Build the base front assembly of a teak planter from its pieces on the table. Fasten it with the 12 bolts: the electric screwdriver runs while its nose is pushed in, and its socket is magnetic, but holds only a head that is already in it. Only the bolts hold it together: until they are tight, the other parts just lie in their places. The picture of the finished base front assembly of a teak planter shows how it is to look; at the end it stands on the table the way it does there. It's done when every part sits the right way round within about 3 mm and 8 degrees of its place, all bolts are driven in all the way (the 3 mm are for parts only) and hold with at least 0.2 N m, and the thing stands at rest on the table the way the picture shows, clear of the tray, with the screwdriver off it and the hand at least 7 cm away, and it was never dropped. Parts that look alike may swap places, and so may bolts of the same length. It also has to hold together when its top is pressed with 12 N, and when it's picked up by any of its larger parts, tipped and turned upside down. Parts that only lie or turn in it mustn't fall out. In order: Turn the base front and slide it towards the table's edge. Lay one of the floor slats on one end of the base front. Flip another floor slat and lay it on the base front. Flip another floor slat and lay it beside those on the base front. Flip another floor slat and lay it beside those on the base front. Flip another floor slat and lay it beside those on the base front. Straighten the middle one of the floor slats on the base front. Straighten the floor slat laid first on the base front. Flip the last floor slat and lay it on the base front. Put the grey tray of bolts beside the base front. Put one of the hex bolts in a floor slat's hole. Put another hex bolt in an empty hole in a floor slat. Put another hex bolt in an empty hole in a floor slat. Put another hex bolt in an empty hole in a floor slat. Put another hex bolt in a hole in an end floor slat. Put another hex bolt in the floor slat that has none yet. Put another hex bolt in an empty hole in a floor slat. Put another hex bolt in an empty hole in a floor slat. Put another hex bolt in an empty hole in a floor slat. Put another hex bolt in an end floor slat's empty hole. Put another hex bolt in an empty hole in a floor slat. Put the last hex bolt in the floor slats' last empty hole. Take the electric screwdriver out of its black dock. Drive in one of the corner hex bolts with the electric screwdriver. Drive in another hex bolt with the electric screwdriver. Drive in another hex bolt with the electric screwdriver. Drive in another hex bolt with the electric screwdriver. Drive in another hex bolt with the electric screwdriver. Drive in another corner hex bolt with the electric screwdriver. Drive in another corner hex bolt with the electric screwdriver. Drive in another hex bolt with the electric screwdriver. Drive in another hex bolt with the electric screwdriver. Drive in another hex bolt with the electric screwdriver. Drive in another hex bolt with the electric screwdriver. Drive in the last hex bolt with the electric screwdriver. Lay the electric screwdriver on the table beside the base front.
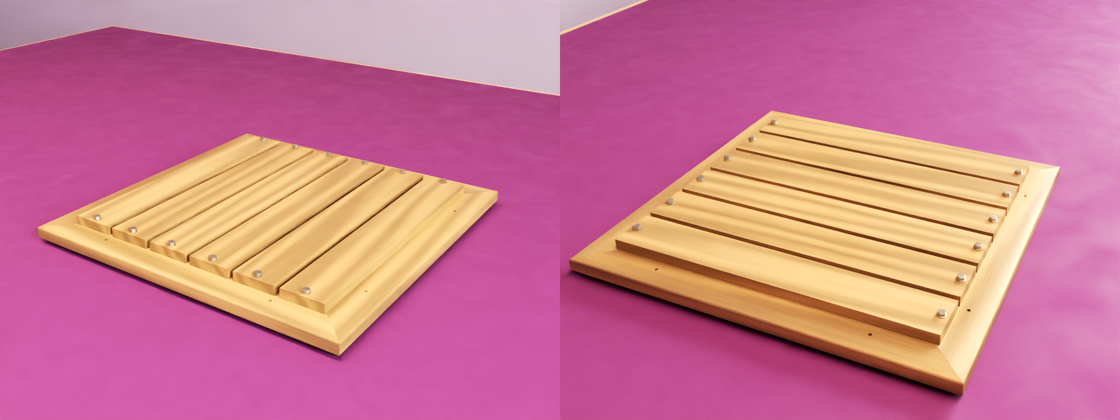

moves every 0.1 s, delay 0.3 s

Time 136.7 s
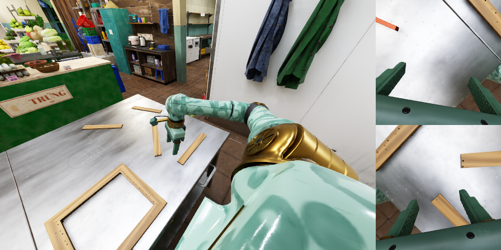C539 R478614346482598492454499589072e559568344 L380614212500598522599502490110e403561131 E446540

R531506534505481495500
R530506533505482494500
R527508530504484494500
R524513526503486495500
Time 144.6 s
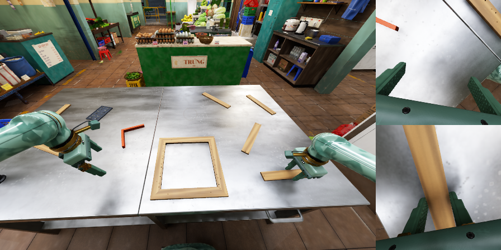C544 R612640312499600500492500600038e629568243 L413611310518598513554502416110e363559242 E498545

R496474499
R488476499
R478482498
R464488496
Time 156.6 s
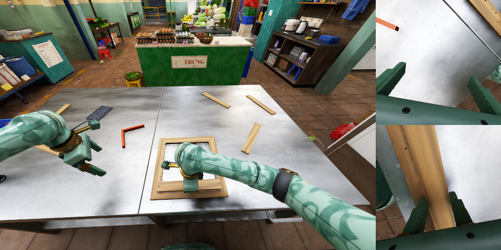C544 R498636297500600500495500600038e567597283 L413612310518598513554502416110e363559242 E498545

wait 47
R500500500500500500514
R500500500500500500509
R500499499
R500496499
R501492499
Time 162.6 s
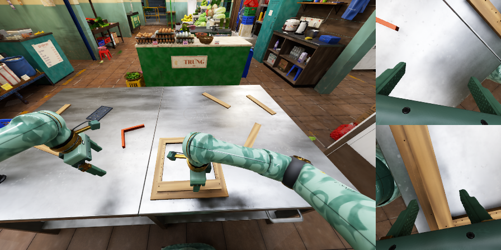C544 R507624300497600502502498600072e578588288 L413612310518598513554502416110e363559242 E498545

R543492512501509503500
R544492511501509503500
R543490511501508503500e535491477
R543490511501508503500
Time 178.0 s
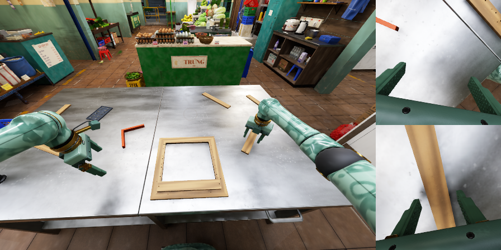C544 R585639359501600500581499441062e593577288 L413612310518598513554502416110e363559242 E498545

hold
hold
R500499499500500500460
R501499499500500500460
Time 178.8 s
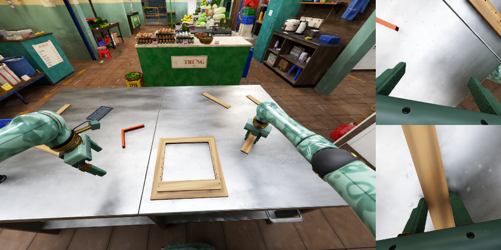C544 R585642359501600500581499442038e593577288 L413612310518598513554502416110e363559242 E498545

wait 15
R500497499 L501499500500500499460
R500492499 L503499500500501498460
R500484499 L507498501501502497460
R499475499500499501500 L513496502501503494489
R494472497501496504500 L519495504501503491500
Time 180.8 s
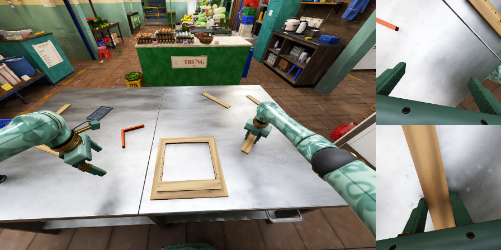C544 R585641359501600500581499442038e593577288 L413612310518597513554501416106e363559242 E498545

R485474495502490508500 L523494505502504488500
R475479492502483511500 L526492505502505487500
R467484490503478515500 L527491506503506486500
R462487489504476517500 L529490507503506486500
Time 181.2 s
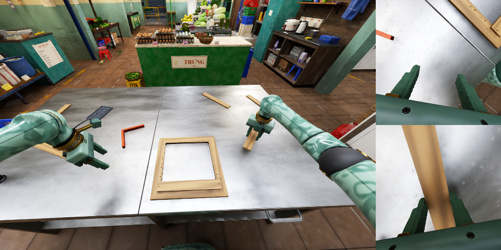C544 R583631358498600502583503445038e598575286 L419610312529595514550497414064e364561243 E498545

R460487488504476518500 L530490506503506485500
R459486487505475518500 L531489506503506484500
R460486487508476518500 L529489506503505484500
R461487488510477518500 L527489506504505485500
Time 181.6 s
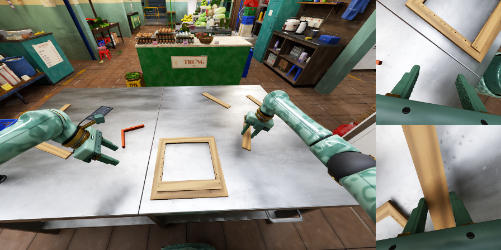C544 R569625354476597502594524474038e600577283 L431606314548586514541492409064e366565246 E498545

R462488487512478519500 L527490506504505486500
R463488485513479519500 L528489506504504486500
R464486484514479518500e493519489 L530488506504504485500
R464484485515480518500 L530489506505505484500
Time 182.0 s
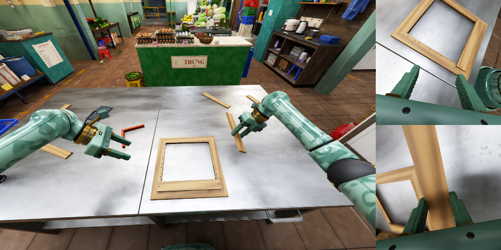C544 R552619349451587501587548511038e600582280 L443602317567573513532488406064e369571249 E498545

R463484487516482518500 L528489506505505484500
R463485489517483518500 L526490505505504485500
R464487489519485518500 L526489504505503486500
R464487487520486518500 L527488504505503486500
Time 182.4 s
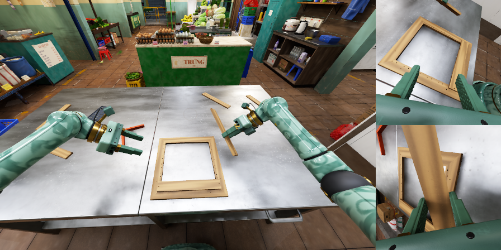C544 R537614343430571500563562546038e597590276 L456597320583555512522488403064e375579252 E498545

R464485485521486518500e476524487 L530486505505503484500
R465484485521487518500 L530486506505503484500
R465484486522490518500 L528488506505503485500
R465484486523492519500 L525489506505502486500
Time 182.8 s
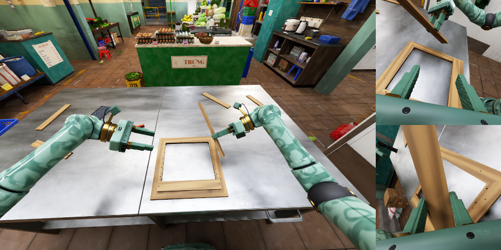C544 R521608338414550499533558574038e588599271 L467592322593536511515492401064e382587255 E498545

R465484485523494518500 L523490505505502487500
R465484486523495518500 L520491504504502488500
R467483487523495518500e460516486 L517492504504501489500
R473486489520496515500 L513494503503501492500
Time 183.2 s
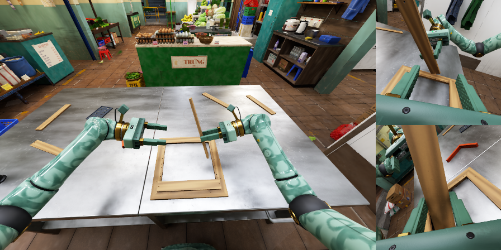C544 R506601332403525498508536593038e576608265 L479587325599514508509496400064e393595258 E498545

R480491492514497510500 L508496501502501495500
R489494495508499506500 L504498500
R496497497503500503500
R499499499501500501500
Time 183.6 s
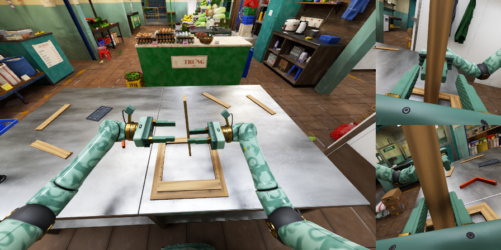C544 R493594327400503496497506600038e562612260 L485584327600500506506500400064e400600259 E498545

hold
hold
hold
hold
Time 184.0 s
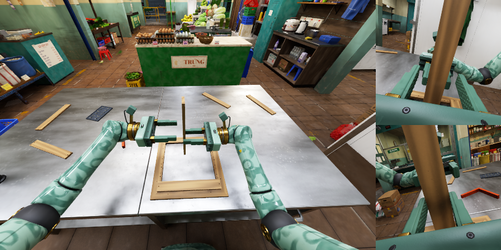C544 R491593326400499496496501600038e560613260 L486584327600499506506501400064e400600259 E498545

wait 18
L501499499
L505500499499500499500
L509500498
L511501498
L511500498
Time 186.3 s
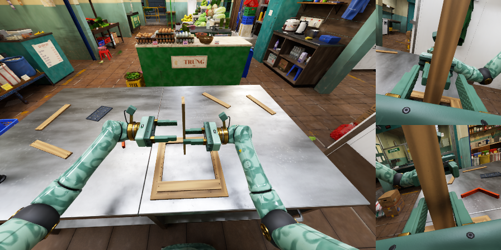C544 R491593326400499496496501600038e560613260 L486584327600499506506501400064e400600259 E498545

L509500499
L506500499
L503500499
hold
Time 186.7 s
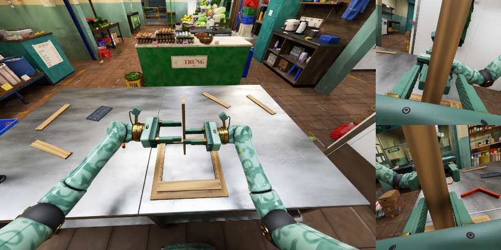C544 R491593326400499496496501600038e560613260 L491584326600498506506500400064e403601260 E498545

hold
L500499500500500501460
L500499500500500501460
L500500500500500500460
L500500499500500500490
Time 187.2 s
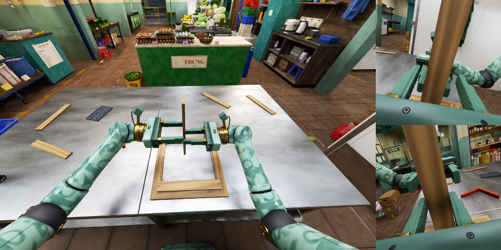C544 R491593326400499496496501600038e560613260 L492584326600498506506500400064e404601260 E498545

L500500499500500500490
L500500499500500500490
hold
hold
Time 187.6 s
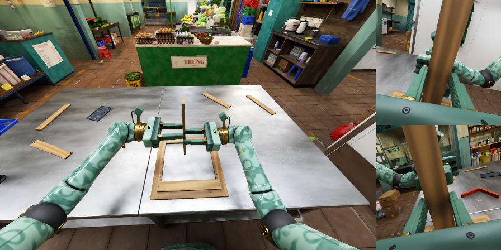C544 R491593326400499496496501600038e560613259 L492584326600499506506500400038e404601260 E498545

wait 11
R500499499500500500526
hold
hold
hold
R503500500
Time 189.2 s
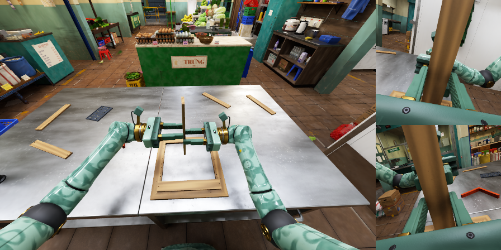C544 R491593326400499496496501600052e561613260 L492584326600499506506500400038e404601260 E498545

R509499501
R520498501
R533499499499500498500
R542502497498501493500
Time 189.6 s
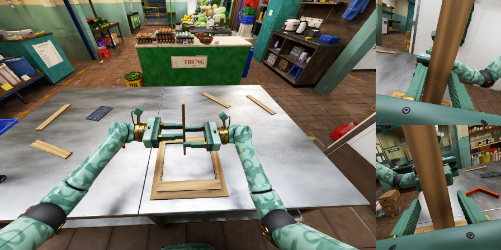C544 R492593326400499496496501600064e562612260 L492584326600499506506500400038e404601260 E498545

R545506496497502486500e540492497 L500499499
R545510495495503480500
R547513494493505474500
R549515493492506470500 L500497500
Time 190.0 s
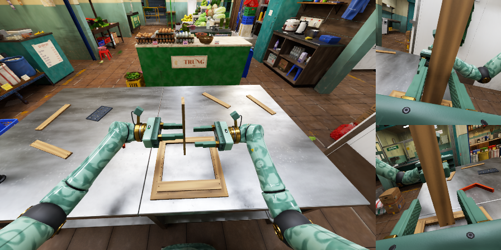C544 R507593326400506497497504600064e576611259 L492584326600499506506500400038e404601260 E498545

R553515492492507468500e552471498 L500490499
R554516492493508469500 L501486498500500502500
R555516492494509469500 L502488496500500507500
R554515492494509469500e539465496 L503497494500500514500
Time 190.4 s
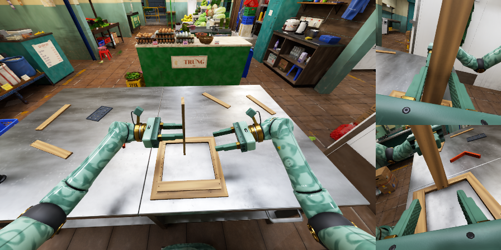C544 R527600324410544502508513599064e598601258 L492584326600499506506500400038e403601260 E498545

R551512491495509471500 L504512492499500522500
R550511490496510472500 L505525490499501527500
R550511490497511472500e523471494 L505533488499501530500
R545509492497510475500 L505535487500500531500
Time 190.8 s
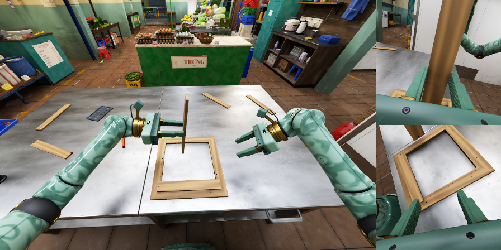C544 R550606321439579507528513595064e614587255 L493581325599514507507500400038e397594265 E498545

R533506495498507482500 L504535487500500531500
R520503497499504489500 L503534487499500530500
L502532488499500529500
R502500499 L502530489499500529500
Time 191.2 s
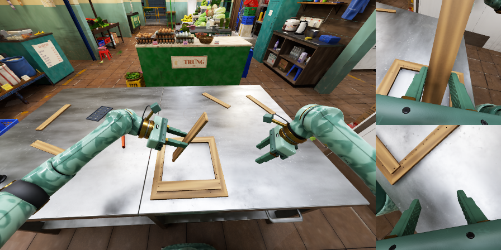C544 R568610318471595510544504590064e621578253 L495594320587550506506501400038e395586271 E498545

L502529489499500530500
L502529489499500531500
L501529488499500531500e542484526
L500529488499500529500
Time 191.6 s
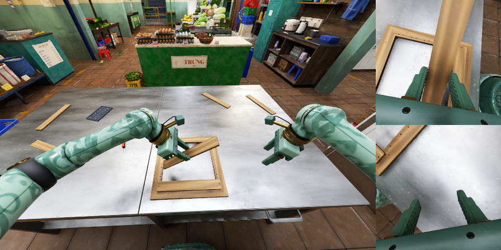C544 R573611317481598510547500588064e623575253 L497610315554584504505502400038e404576285 E498545

L500527489500500524500
L500524492500500517500
L500522495500500508500
L500519498500500503500
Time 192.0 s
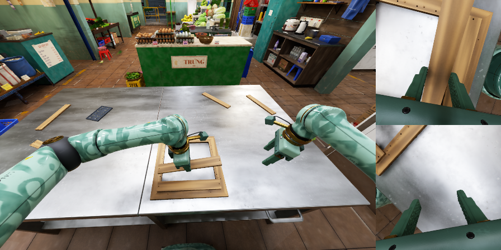C544 R573611317480598510547500588064e623575253 L497623310513599503504502400038e421570294 E498545

L500514499
L500509499
hold
hold
